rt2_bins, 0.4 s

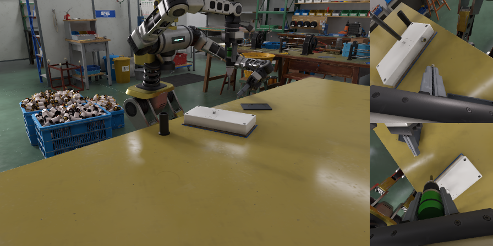R 408 -18 278, 0 0 -100, 87 -50 0, 36. L 424 87 89, -35 -75 -56, -45 66 -61, 2. Base. Camera 976 -1280 490, -51 78 -36, 84 54 0

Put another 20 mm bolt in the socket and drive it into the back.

0 133 137 128 128 128 128 194 124 103 130 107 199 180 255 128 128 128
